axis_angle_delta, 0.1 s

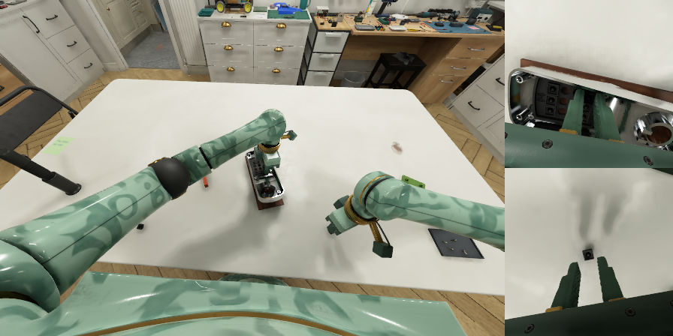R 313 -229 812, 0 0 -100, -46 89 0, 24. L 516 -21 794, 0 0 -100, -96 -29 0, 14. Base. Camera 158 5 1311, 57 4 -82, 7 -100 0

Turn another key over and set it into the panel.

right position: 0.0 0.0 0.0
left position: -0.1 0.0 0.2; rotation: -0.56 0.83 -0.05 0.1; gripper: 1.0
base: 0.0 0.0 0.0
